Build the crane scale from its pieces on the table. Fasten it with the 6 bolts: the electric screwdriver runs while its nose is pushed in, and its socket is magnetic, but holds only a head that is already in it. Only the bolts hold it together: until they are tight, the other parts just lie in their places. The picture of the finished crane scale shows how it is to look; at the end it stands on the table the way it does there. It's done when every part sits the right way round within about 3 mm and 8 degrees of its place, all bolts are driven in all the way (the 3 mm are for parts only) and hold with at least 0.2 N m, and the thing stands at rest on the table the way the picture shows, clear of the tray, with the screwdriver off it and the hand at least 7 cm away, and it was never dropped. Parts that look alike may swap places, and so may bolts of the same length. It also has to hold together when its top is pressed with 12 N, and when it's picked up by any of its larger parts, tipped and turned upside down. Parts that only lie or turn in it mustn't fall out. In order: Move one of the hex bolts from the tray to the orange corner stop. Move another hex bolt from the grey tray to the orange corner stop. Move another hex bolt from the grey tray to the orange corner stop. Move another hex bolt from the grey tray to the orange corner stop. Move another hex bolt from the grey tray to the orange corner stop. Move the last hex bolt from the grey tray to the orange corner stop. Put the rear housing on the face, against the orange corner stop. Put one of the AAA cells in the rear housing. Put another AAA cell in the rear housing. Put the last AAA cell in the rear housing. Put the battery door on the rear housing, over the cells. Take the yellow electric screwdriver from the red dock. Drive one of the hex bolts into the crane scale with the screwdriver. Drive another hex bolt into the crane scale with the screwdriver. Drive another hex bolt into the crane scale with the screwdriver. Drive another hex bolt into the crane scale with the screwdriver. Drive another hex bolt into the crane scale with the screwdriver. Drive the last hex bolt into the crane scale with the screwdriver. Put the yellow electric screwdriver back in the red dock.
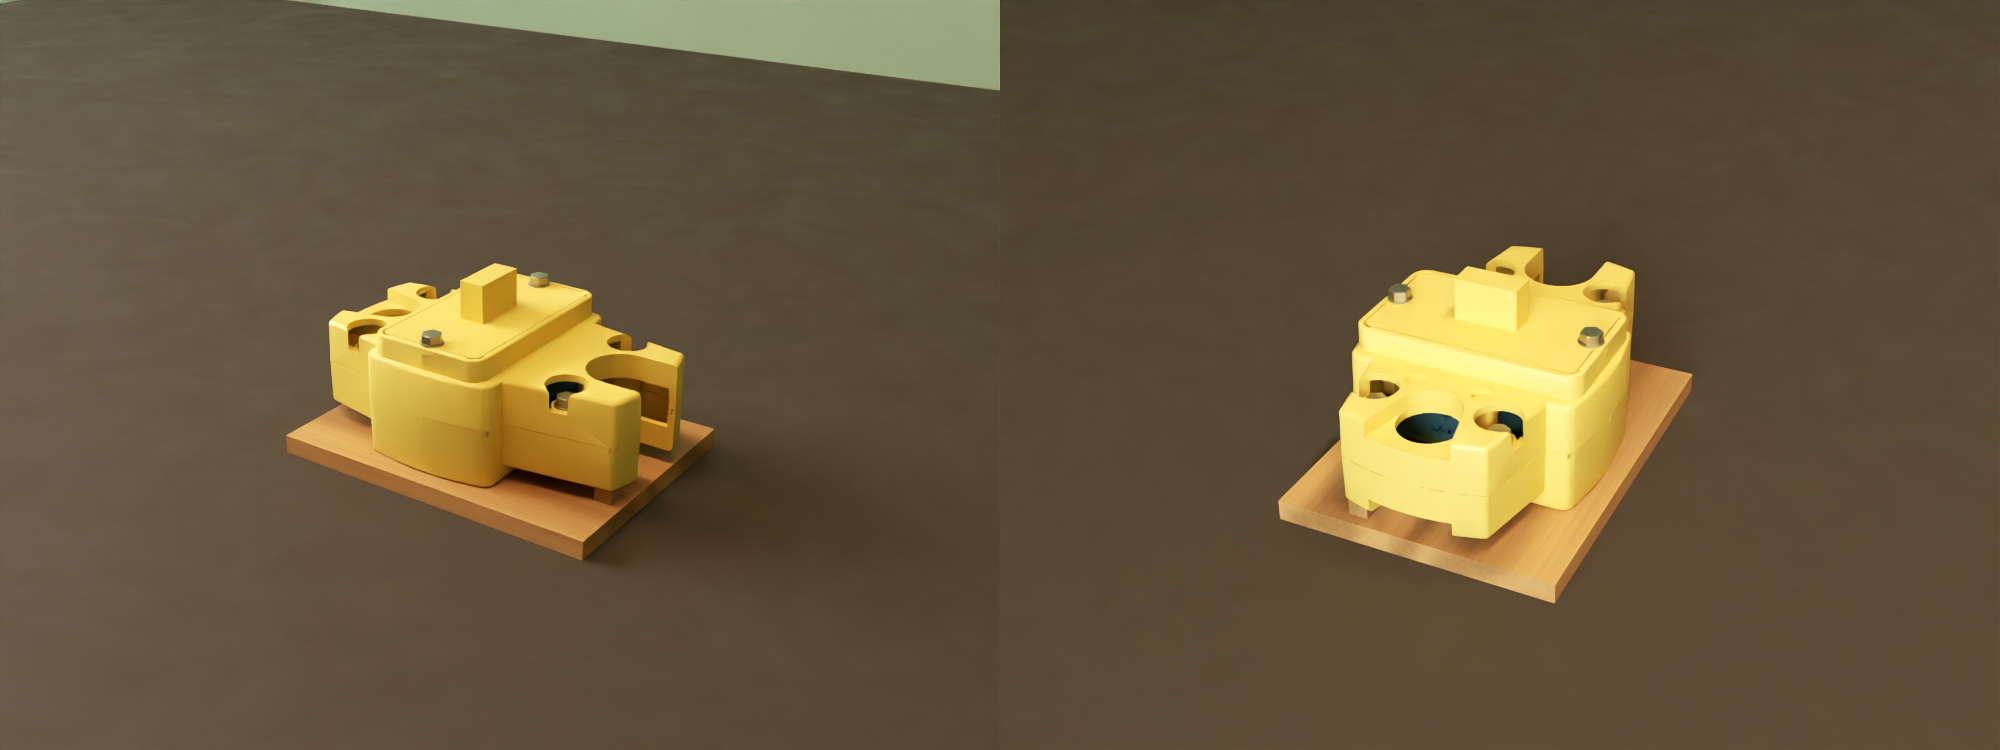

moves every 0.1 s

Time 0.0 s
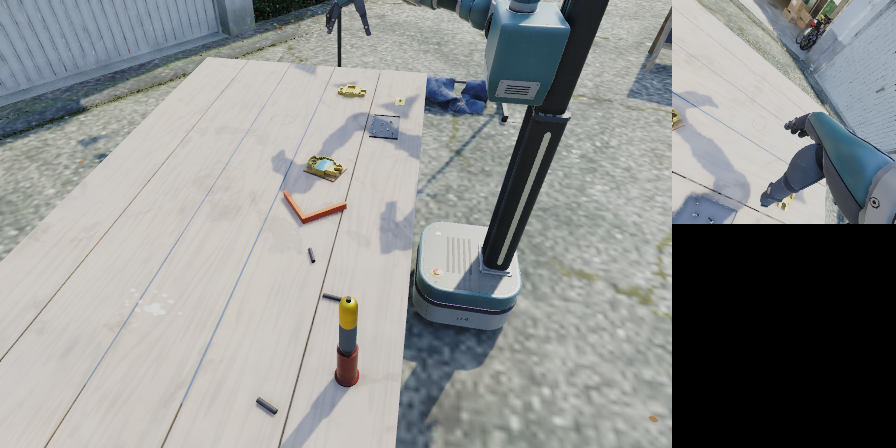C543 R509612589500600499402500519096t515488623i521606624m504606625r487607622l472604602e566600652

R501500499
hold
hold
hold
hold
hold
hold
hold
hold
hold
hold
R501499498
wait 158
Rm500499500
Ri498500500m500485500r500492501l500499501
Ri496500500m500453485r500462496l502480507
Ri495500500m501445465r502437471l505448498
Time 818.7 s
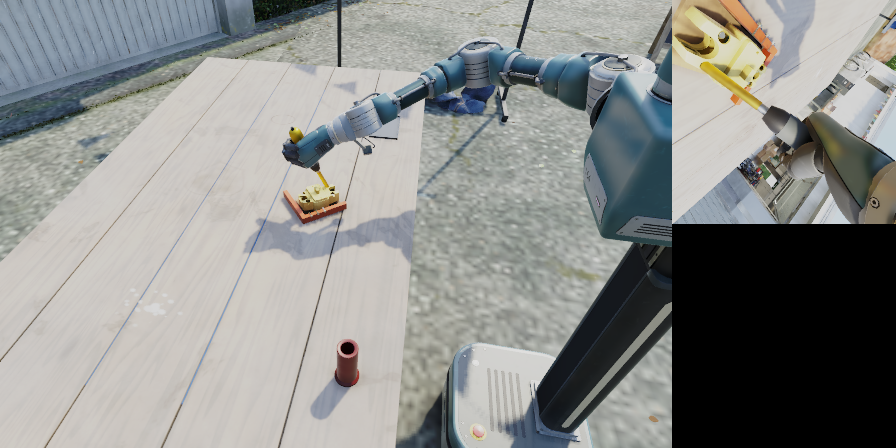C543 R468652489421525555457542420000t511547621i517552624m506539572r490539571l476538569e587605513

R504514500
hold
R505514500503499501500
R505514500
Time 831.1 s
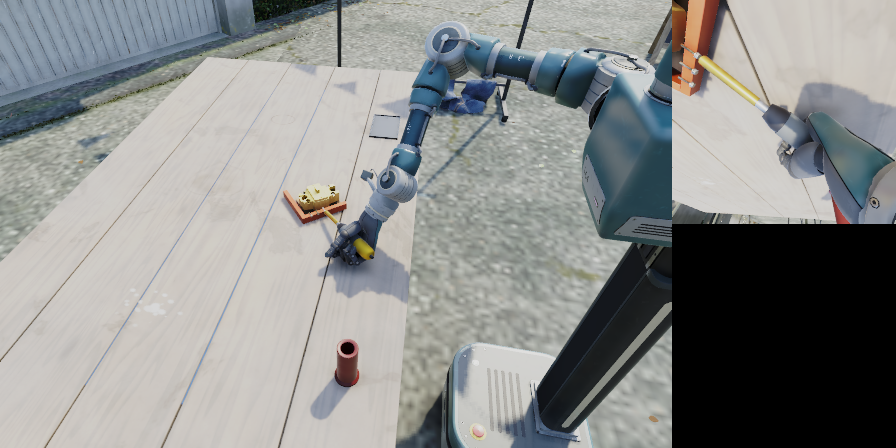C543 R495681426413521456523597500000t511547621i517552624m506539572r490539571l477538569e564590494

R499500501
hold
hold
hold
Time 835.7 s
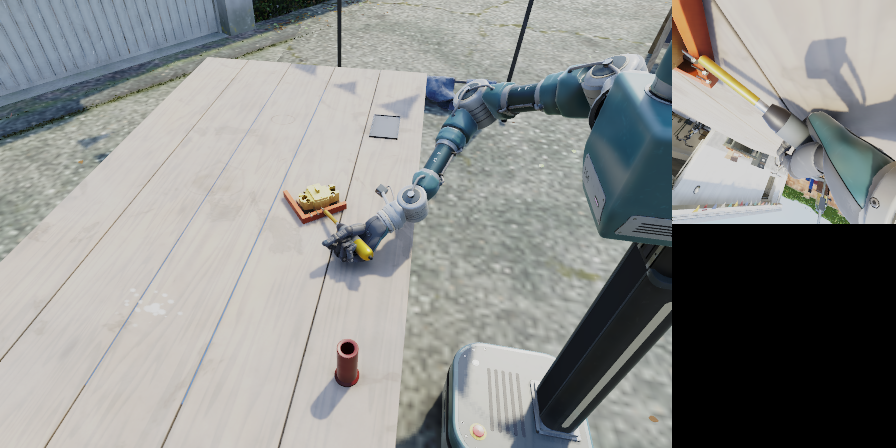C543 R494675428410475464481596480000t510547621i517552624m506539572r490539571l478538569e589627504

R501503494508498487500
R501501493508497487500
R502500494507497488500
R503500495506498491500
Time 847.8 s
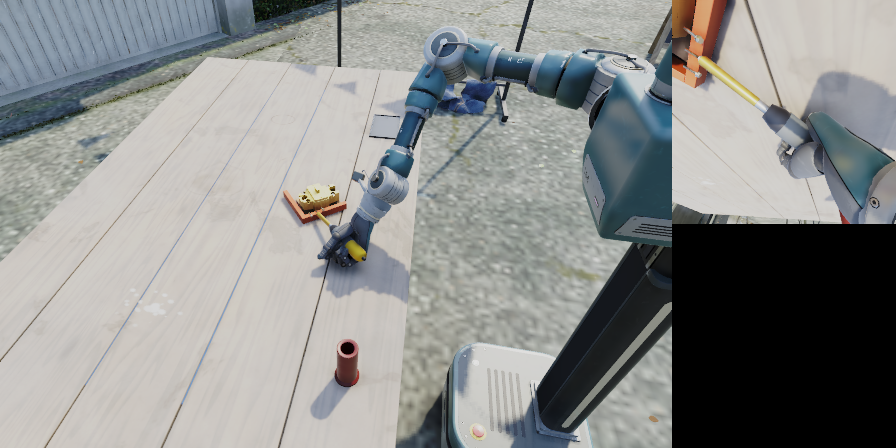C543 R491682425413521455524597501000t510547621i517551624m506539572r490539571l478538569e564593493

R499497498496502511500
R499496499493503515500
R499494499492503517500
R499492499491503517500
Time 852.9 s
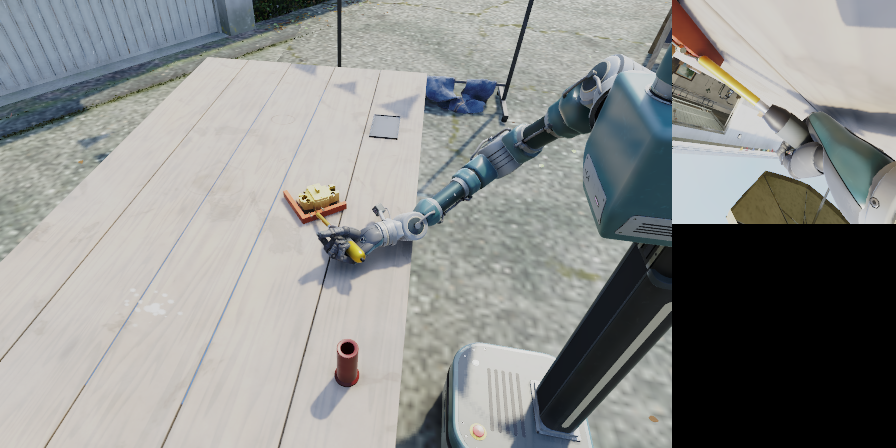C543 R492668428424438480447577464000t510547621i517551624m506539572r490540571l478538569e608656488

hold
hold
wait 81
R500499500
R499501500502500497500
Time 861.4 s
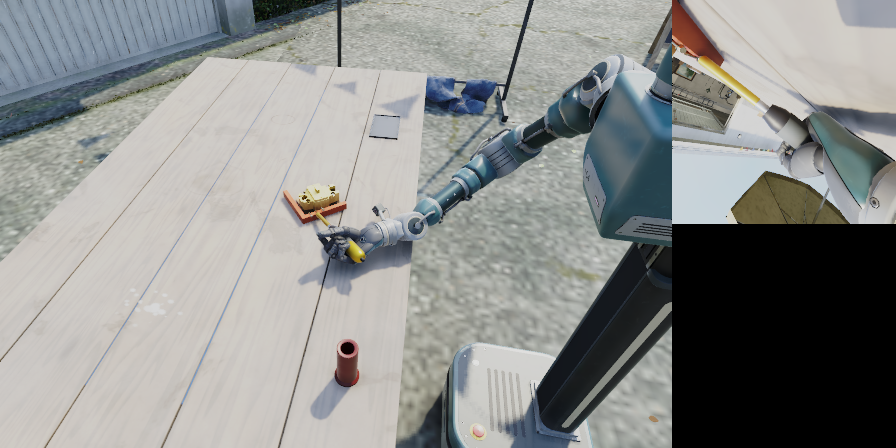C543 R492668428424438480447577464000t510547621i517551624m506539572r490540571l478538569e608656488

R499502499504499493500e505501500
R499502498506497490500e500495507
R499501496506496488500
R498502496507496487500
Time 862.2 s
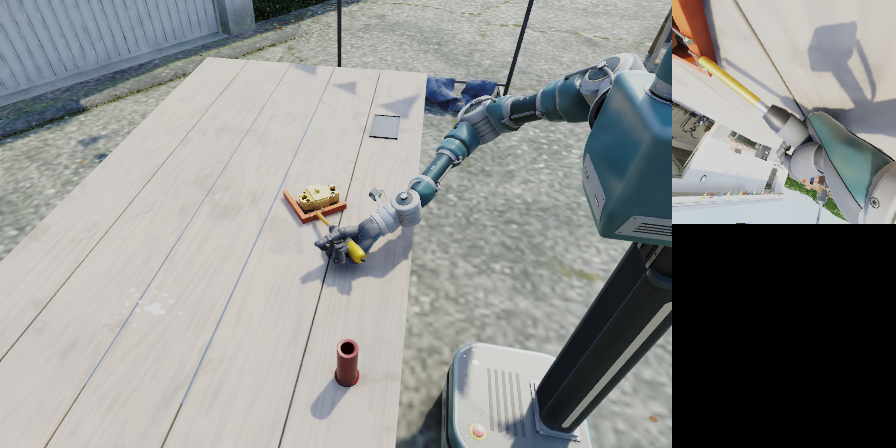C543 R490673426411470465477595478000t510547621i517551624m506539572r490540571l478538568e594637500

R500508498509497485500
R501509497508497485500
R500508497508497485500
R501508497508497485500
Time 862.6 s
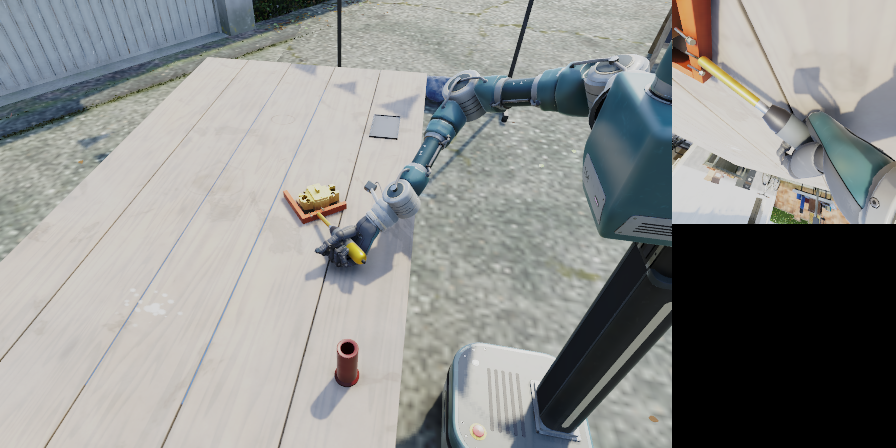C543 R490678425409492459496599488000t510547621i517551624m506539572r490540571l478538568e581622502

R501506499508497485500
R501504499507497484500
R502503499506497484500
R502502498505497484500
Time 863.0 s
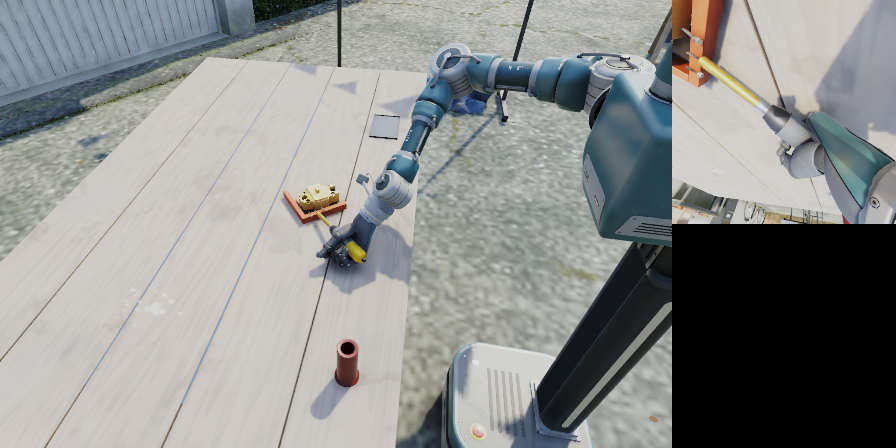C543 R491681425412514455517599498000t510547621i517551624m506539572r490540571l478538568e570604498

R502501499503498489500
hold
hold
R501499498500500499500
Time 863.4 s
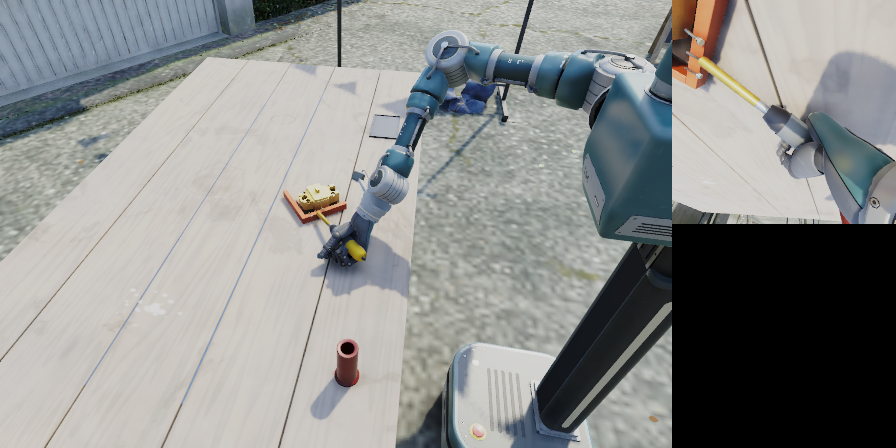C543 R491682425413521455523597500000t510547621i517551624m506539572r490540571l478538568e565596495

hold
hold
hold
hold
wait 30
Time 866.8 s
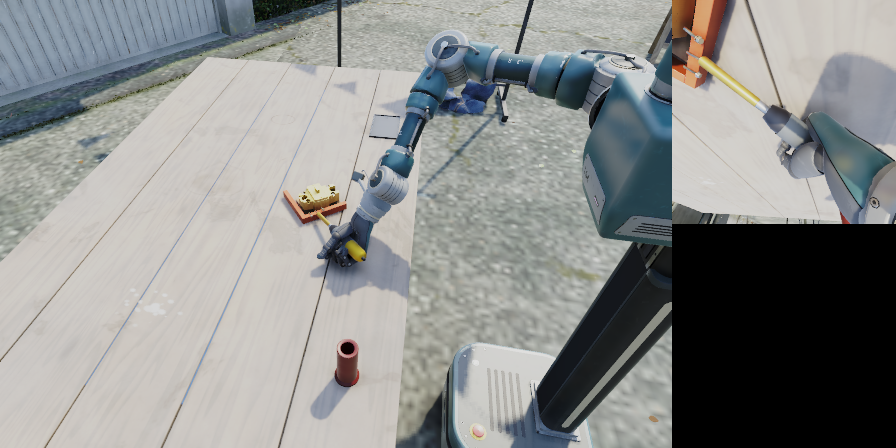C543 R491682425413521455524597500000t510547621i517551624m506539572r490540571l478538568e565595495

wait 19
R501500500501500500500
hold
R501499499
R501498498500500500500
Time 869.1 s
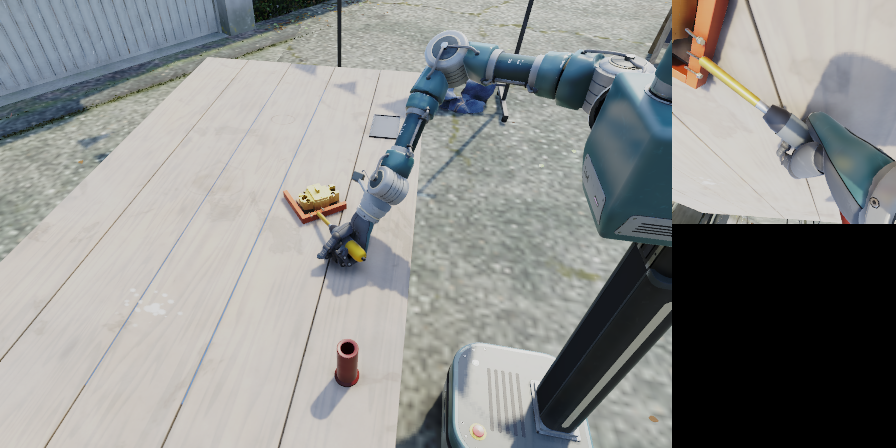C543 R491682425413521455523597501000t510547621i517551624m506539572r490540571l478538568e565596495

R501498497500500501500
R502497496499501504500
R503494496497502507500
R504492496496502509500
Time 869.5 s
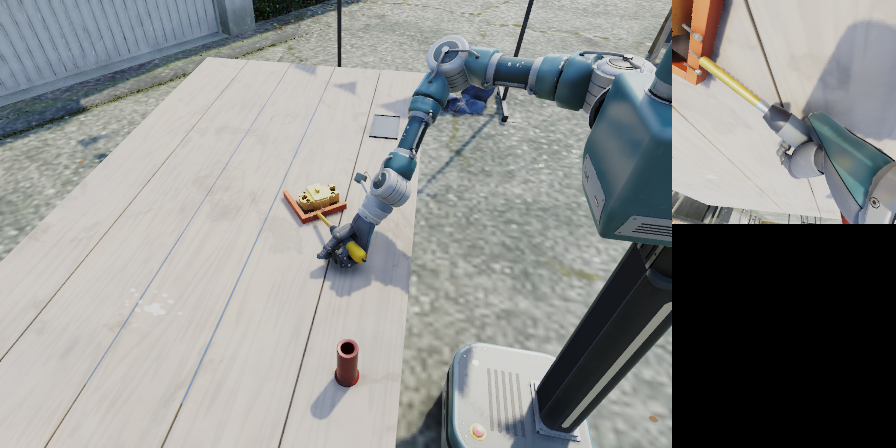C543 R491680424412515455518598499000t510547621i517551624m506539572r490540571l478538568e568601497

R503490496497502510500
R502491495497502509500
R501493496498501507500
R501497498499501504500
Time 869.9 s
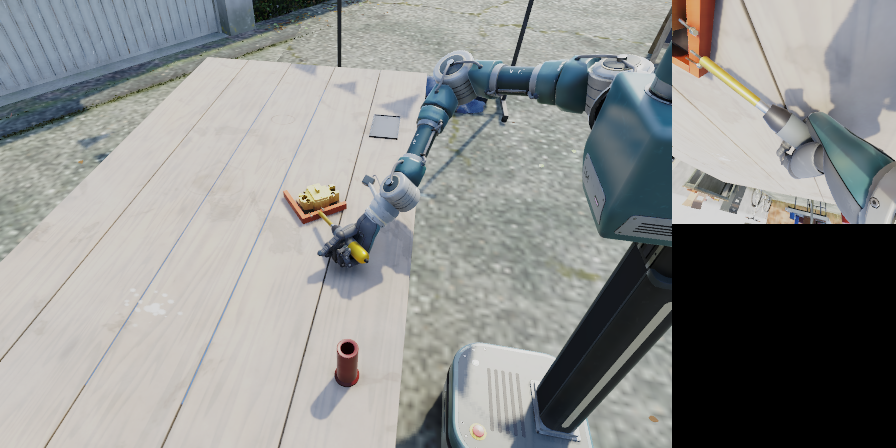C543 R491677423410502457506600494000t510547621i517551624m506539572r490540571l478538568e574610500

hold
hold
hold
hold
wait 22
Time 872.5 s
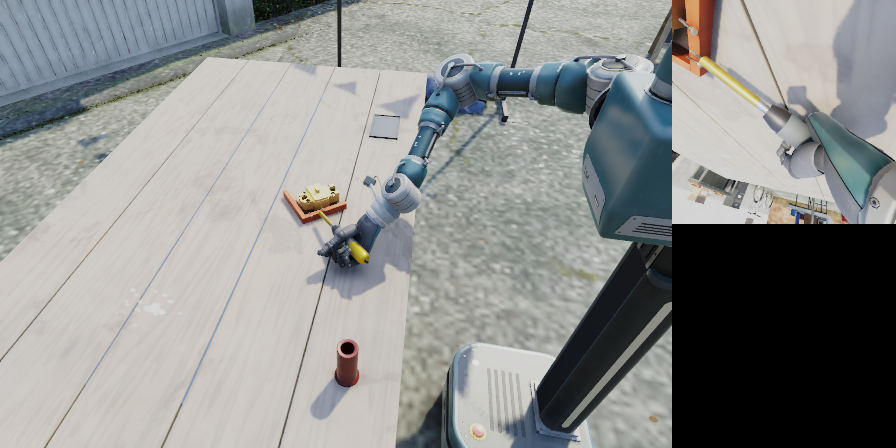C543 R492677423409501458504600493000t510547621i517551624m506539572r490540571l478538568e574611501

hold
hold
hold
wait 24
R501498499
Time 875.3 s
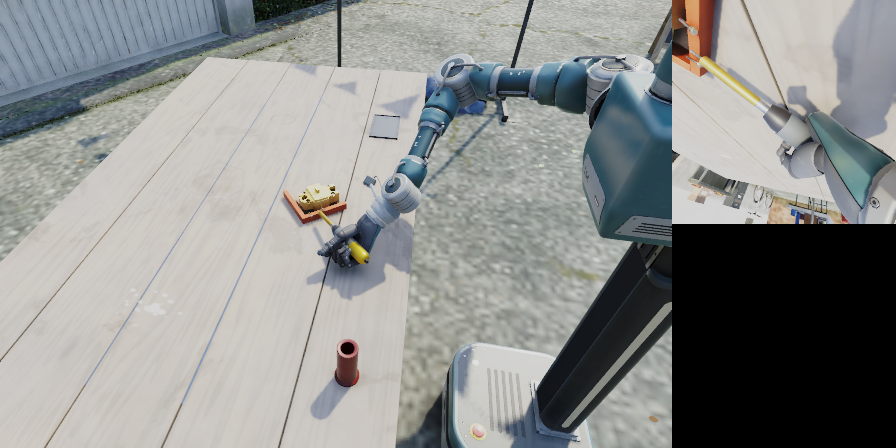C543 R492677423409501458504600493000t510547621i517551624m506539572r490540571l478538568e574611501

R501496499
R501492499500500500500
R499484500497502500500
R496476501494504500500
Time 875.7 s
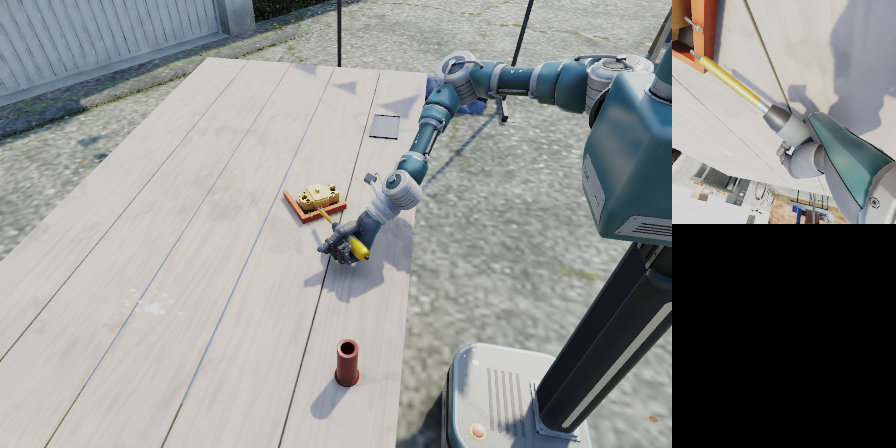C543 R491672423409499459503599490000t510547621i517551624m506539572r490540571l478538568e575610502

R491470504490506500500
R488468506487508500500
R486468509484509500500
R486469511484510500500
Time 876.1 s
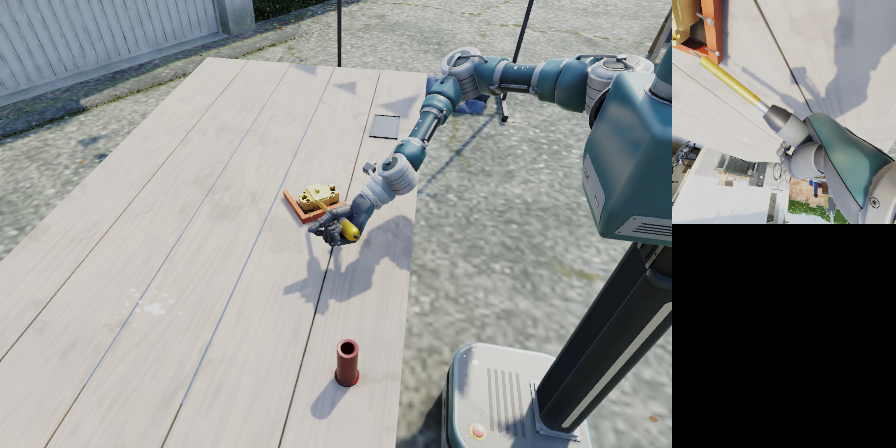C543 R486660427405492470501596471000t510547621i517551624m506539572r490540571l478538568e578609505

R485469513484510500500
R484469513484510500500
R484471514483510501500
R485474515483510501500
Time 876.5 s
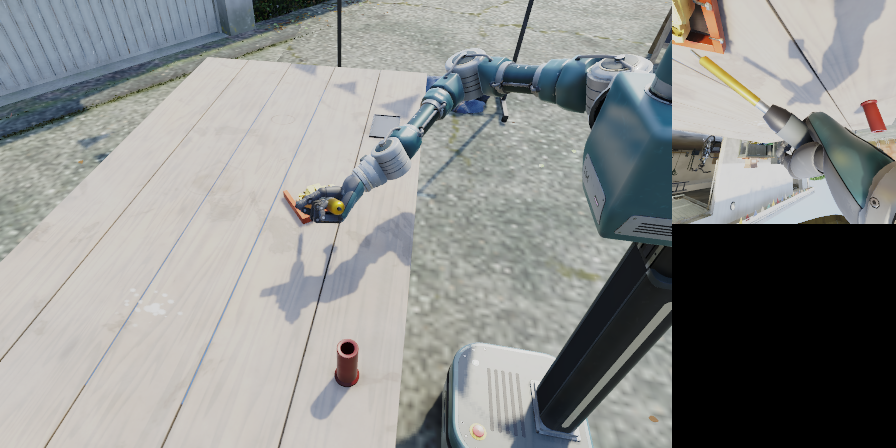C543 R479648433402486487494586450000t510547621i517551624m506539572r490540571l478538568e581610507

R486476517484510501500
R488477518484509500500
R489479519484509500500
R489481520484510500500
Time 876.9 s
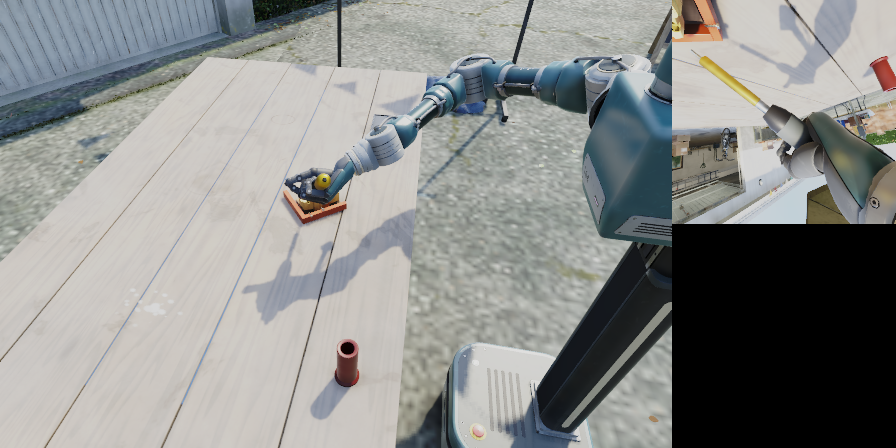C543 R474639442401484503486572432000t510547621i517551624m506539572r490540571l478538568e584613508

R490484522484510501500
R492486524483510501500
R493488526483510500500
R493488526483510500500
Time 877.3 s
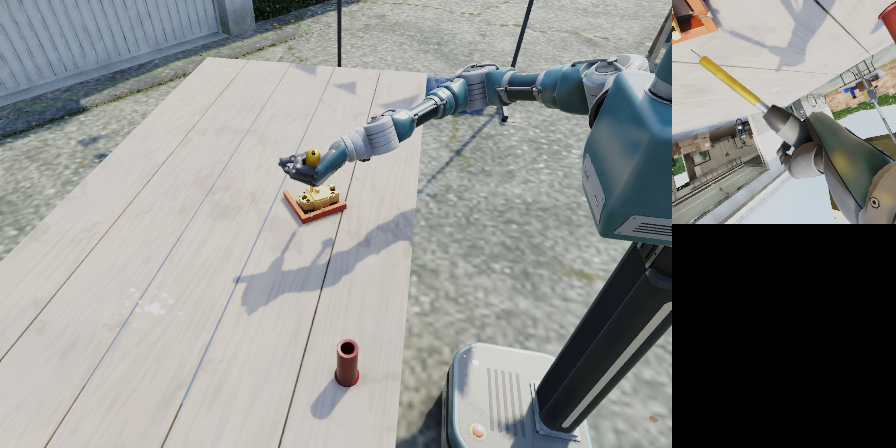C543 R470634453403486521475555420000t510547621i517551624m506539572r490540571l478538568e588618509

R493491526484510500500
R494494526484510500500
R495496527484510501500
R496498528483510501500
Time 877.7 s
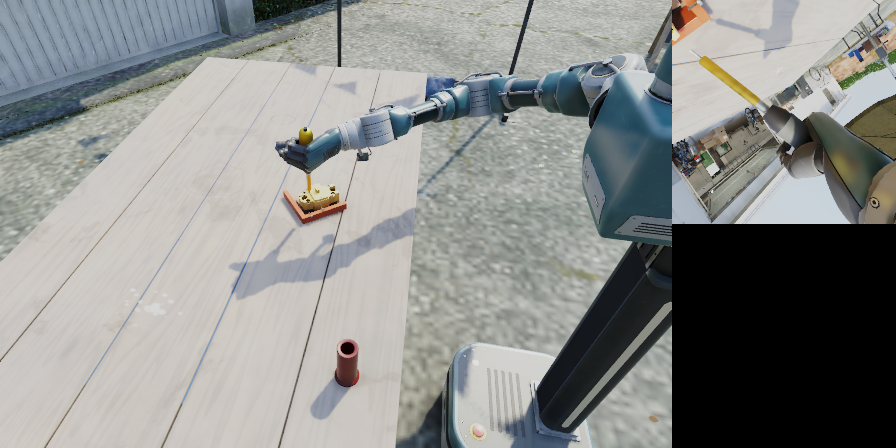C543 R468633465407492536463535414000t510547621i517551624m506539572r490540571l478538568e592624508

R498502529483510500500
R499503530484510500500
R500506527485509500500
R499509522487508501500
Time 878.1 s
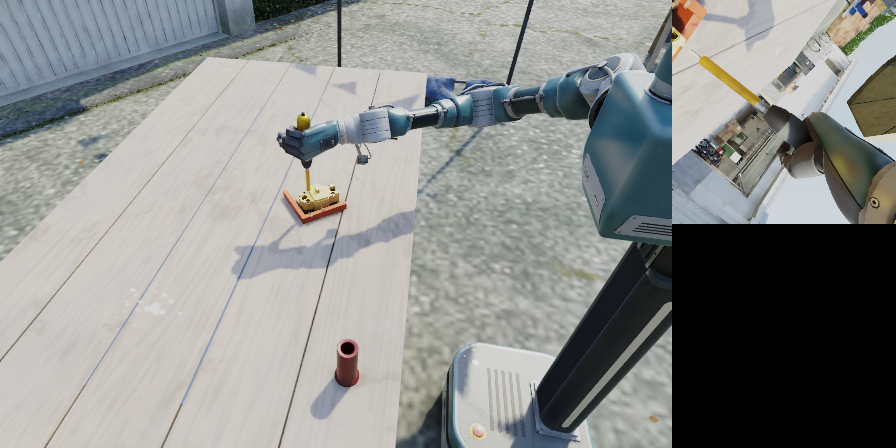C543 R467635477413501549452515414000t510547621i517551624m506539572r490540571l478538568e596631506

R499512515491506500500
R500512508495504500500
R501509503497502500500
R502507499
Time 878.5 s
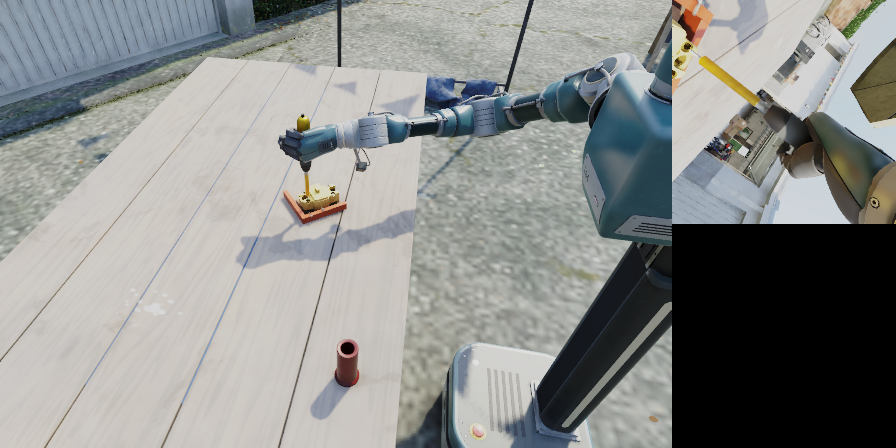C543 R467640481415504553448509415000t510547621i517551624m506539572r490540571l478538568e598637503

R501503498
hold
hold
hold
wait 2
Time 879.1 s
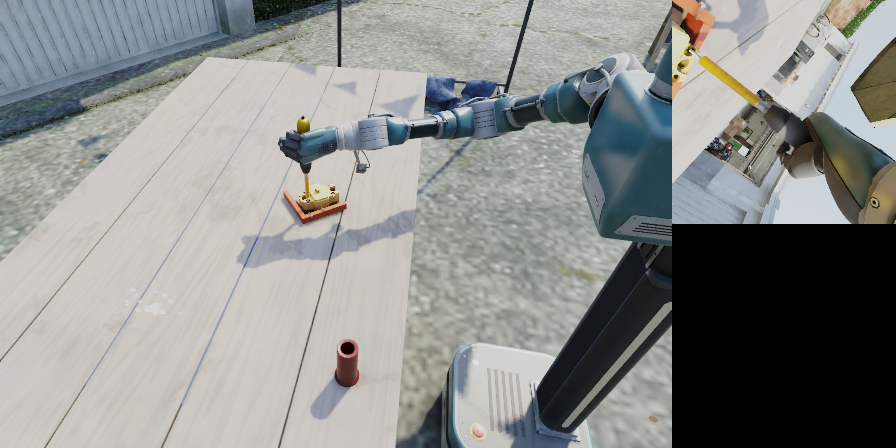C543 R467641481415504553448509415000t510547621i517551624m506539572r490540571l478538568e598638502

Re497489507
Re495481512
R501498499e494477514
Re494476513
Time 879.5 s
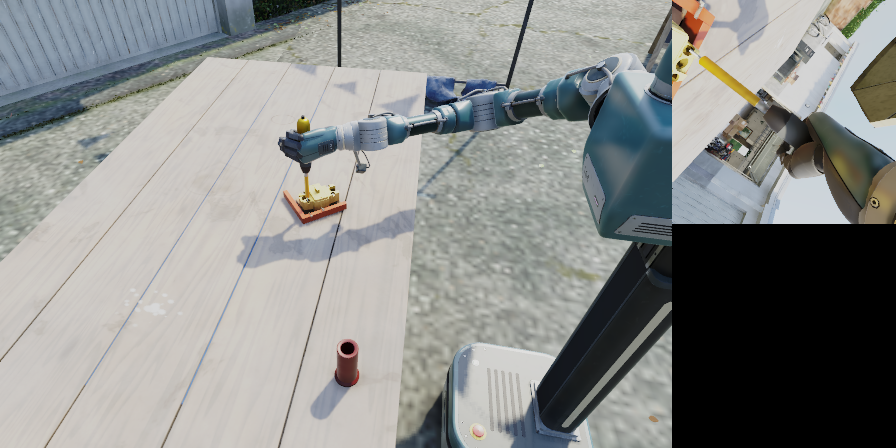C543 R467641481415504553448509415000t510547621i517551624m506539572r490540571l478538568e597633505

Re493475512
Re493474511
R501499499500500499500e492474510
R501499499e492473509
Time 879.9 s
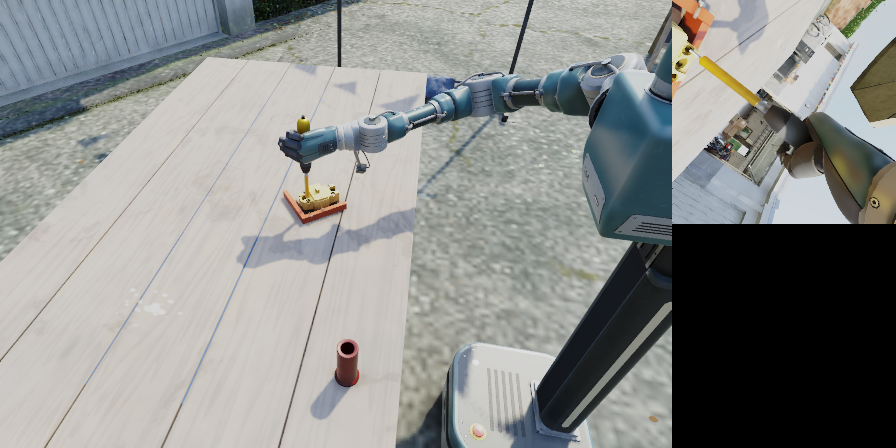C543 R467640481415504553448509415000t510547621i517551624m506539572r490540571l478538568e594623510

Re491473508
Re491472507
Re490472505
Re489471503
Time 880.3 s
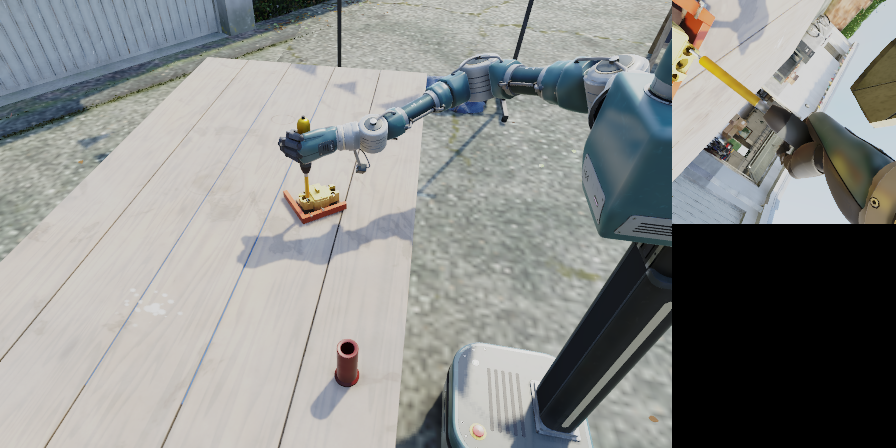C543 R467641481415504553448509415000t510547621i517550624m506539572r490540571l478538568e591613512

Re488470502
Re488470500
Re487470498
Re489475498
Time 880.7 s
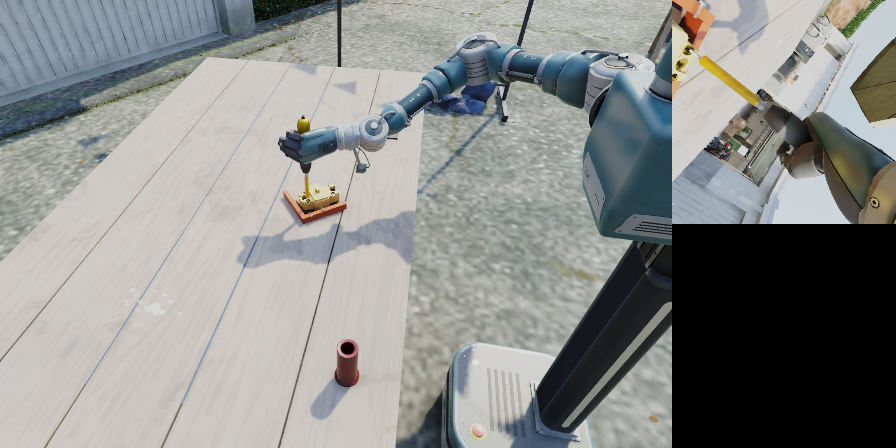C543 R467640481415504553448509415000t510547621i517550623m506539572r490540571l478538568e586601513

hold
hold
hold
hold
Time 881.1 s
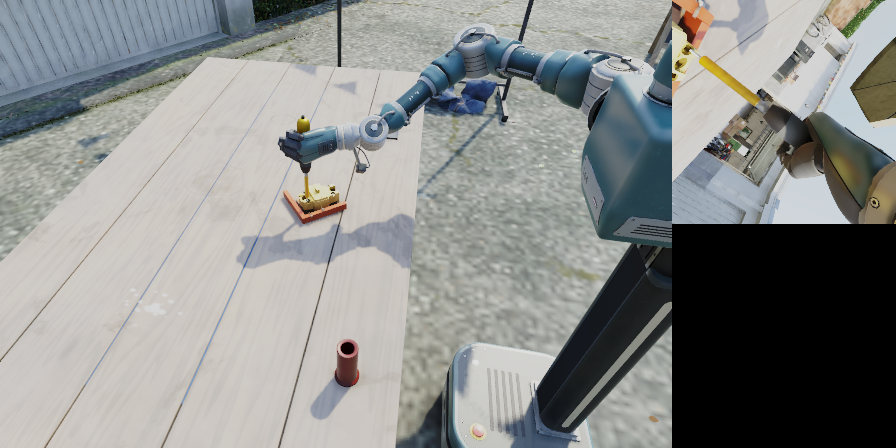C543 R467640481415504553448509415000t510547621i517550623m506539572r490540571l478538568e585598512

hold
hold
hold
hold
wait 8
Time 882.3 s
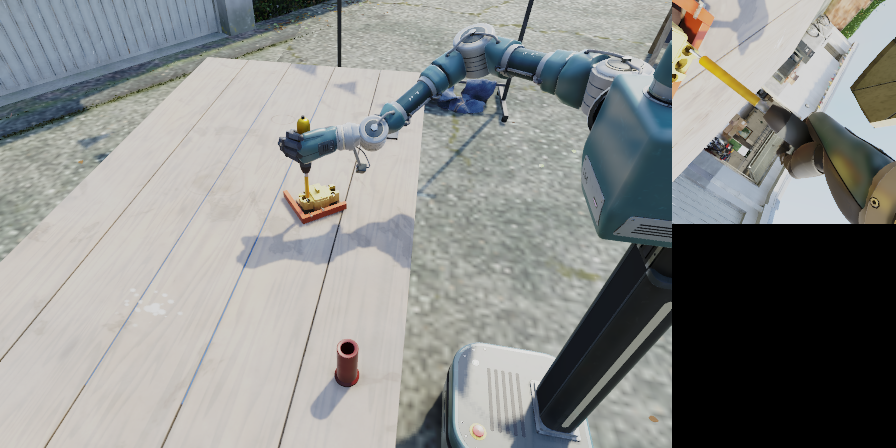C543 R467641481415504553448509415000t510547621i517550623m506539572r490540571l478538568e585598512

hold
hold
hold
hold
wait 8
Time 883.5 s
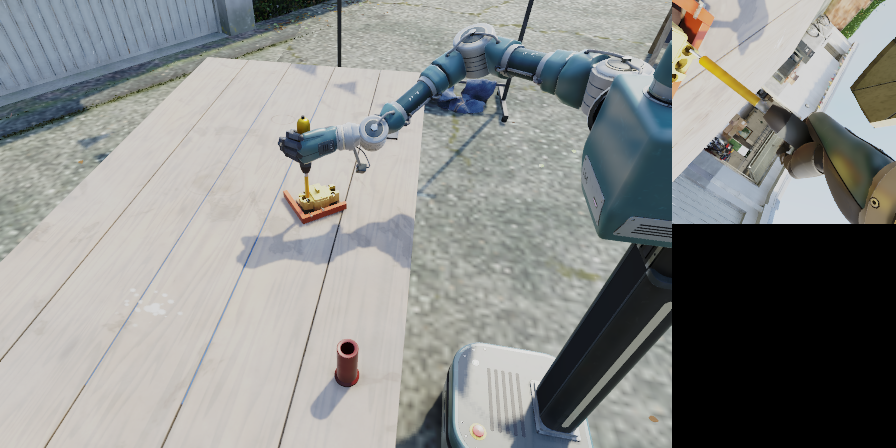C543 R467641481415504553448509415000t510547621i517550623m506539572r490540571l478538568e585598512

hold
hold
hold
R501499499
R501500500
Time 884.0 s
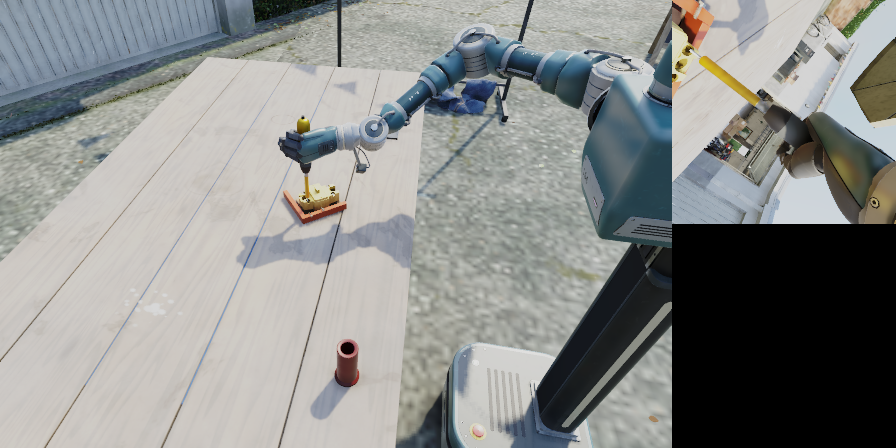C543 R467641481415504553448509415000t510547621i517550623m506539572r490540571l478538568e585598512

R502500501
R502501501
hold
R501501499
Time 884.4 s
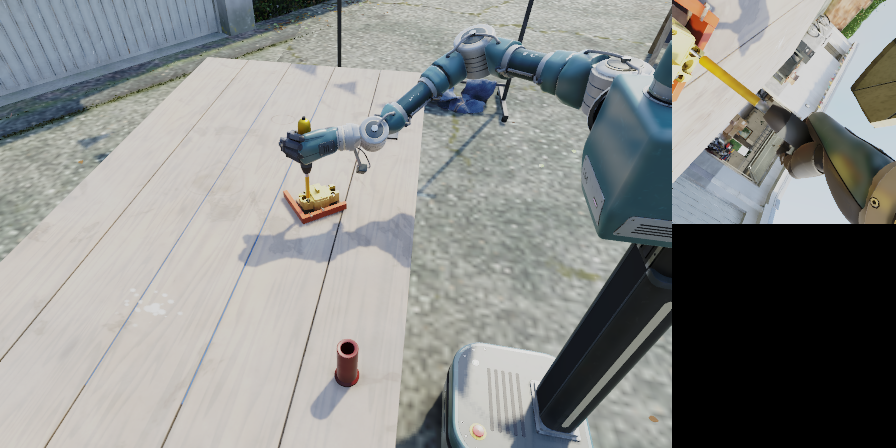C543 R467641481415504553448509415000t510547621i517550623m506539572r490540571l478538568e585598513

R500500499
hold
R500500499
R501500498
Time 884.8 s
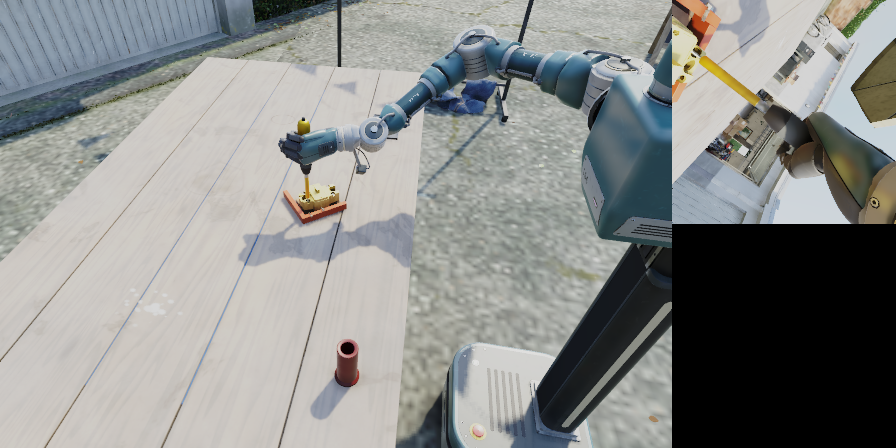C543 R467642481415504553448509415000t510547621i517550623m506539572r490540571l478538568e585599512

R501501498
hold
R501501499
hold
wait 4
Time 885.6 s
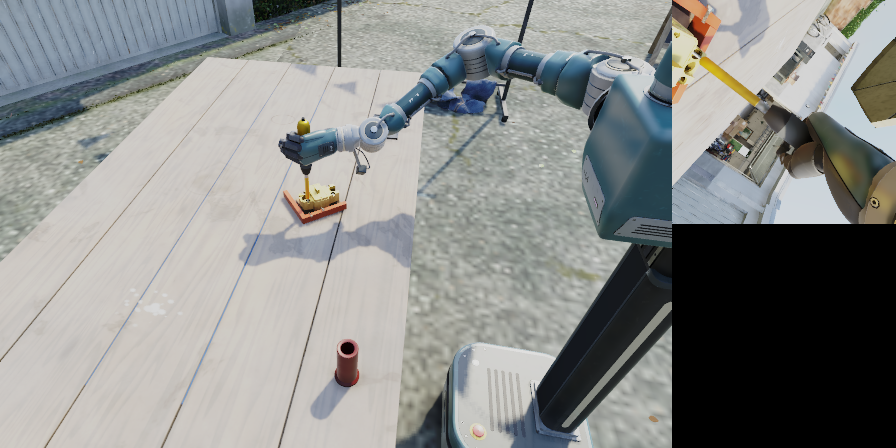C543 R467642481415505553448509415000t510547621i517550623m506539572r490540571l478538568e585599512

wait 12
R502498499
R502495499
R502494499
R502494498
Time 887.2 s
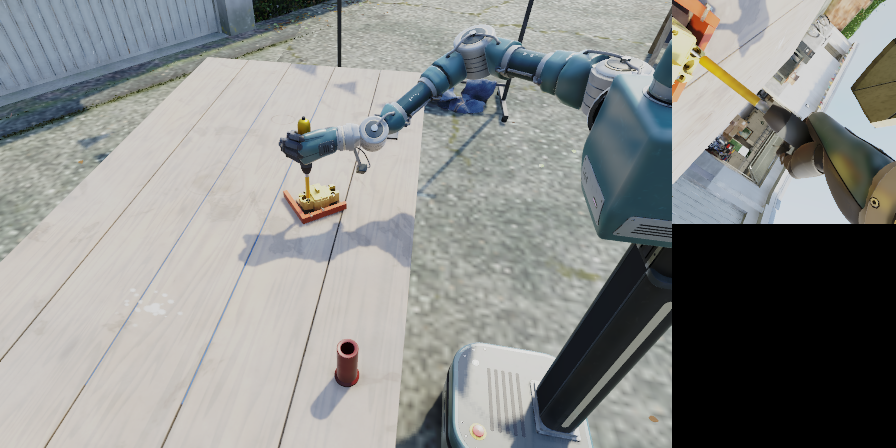C543 R467642481415504553448509415000t510547621i517550623m506539572r490540571l478538568e585599513

R502498498
hold
R501501499
R501501498
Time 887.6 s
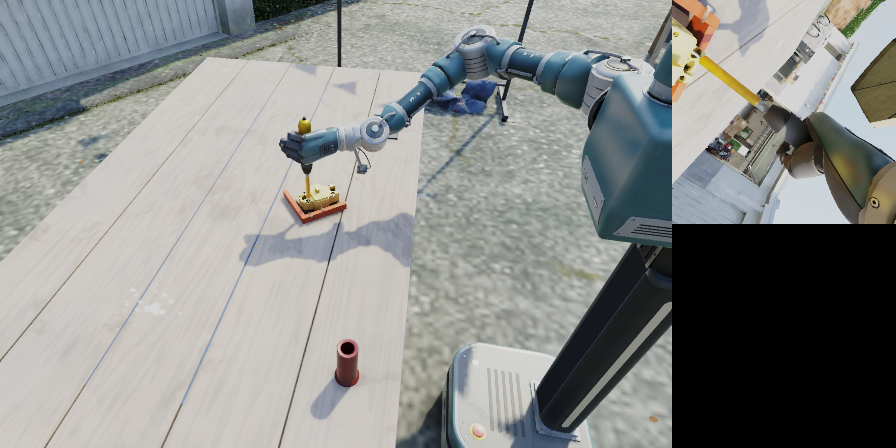C543 R467642481415504553448509415000t510547621i517550623m506539572r490540571l478538568e585599513

R501501498
R501500498
R501500499
hold
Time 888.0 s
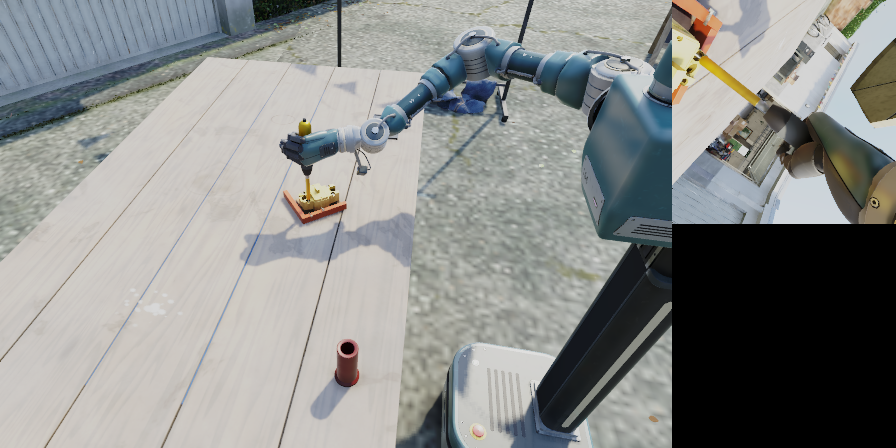C543 R467643481415504553448509415000t510547621i517550623m506539572r490540571l478538568e585600513

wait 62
R501500499
R500502499
R500504498
R500504499
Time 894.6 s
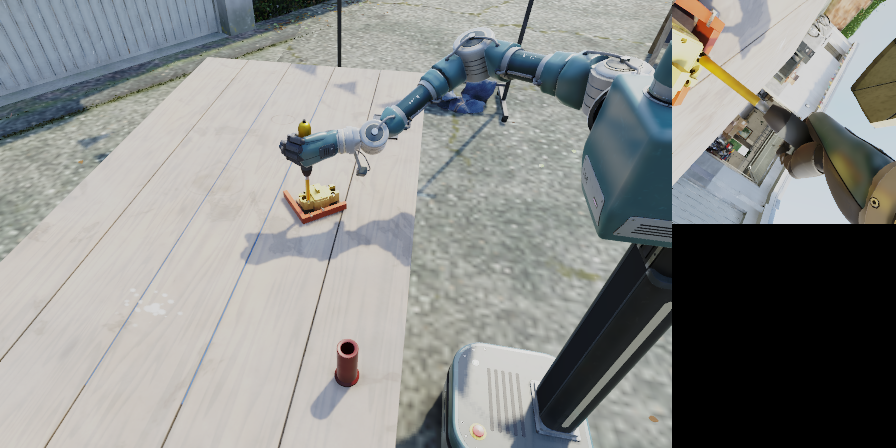C543 R467644481415504553448509415000t510547621i517550623m506539572r490540571l478538568e585600512

R501504499
R501503499e498499498
R501504498
R500505498
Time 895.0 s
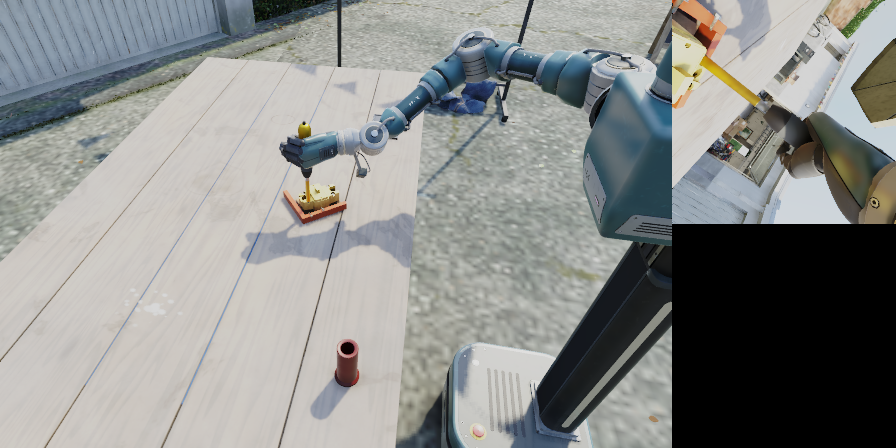C543 R467645481415504553448508415000t509547621i517550623m506539572r490540571l478538568e584600512

R501507498
R501507498
R502508498
R502508498
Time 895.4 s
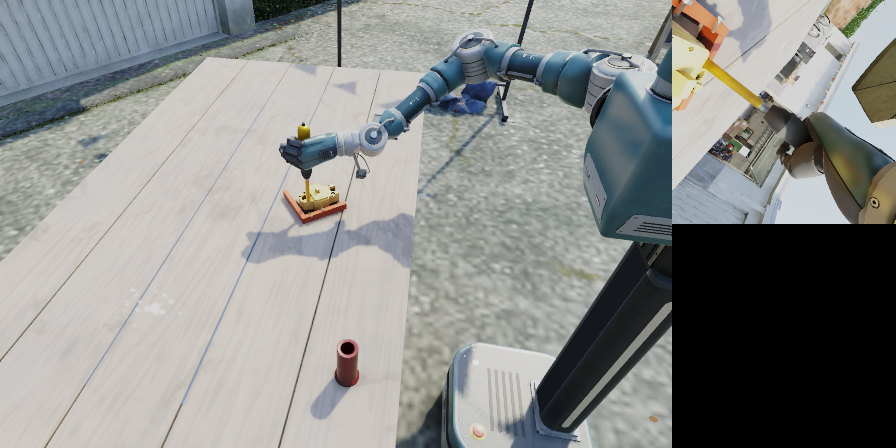C543 R467646481415505553448508415000t509547621i517550623m506539572r490540571l478538568e584601511

R503508498
R503508499
R502509499
R502509499
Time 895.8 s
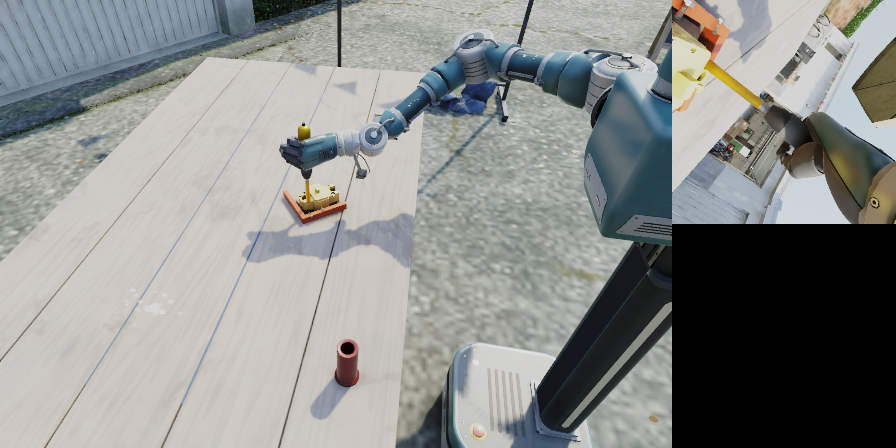C543 R467646481415506553448508415000t509547621i517550623m506539572r490540571l478538568e584601511

R502510498
R503510498
R503510498
R503510498
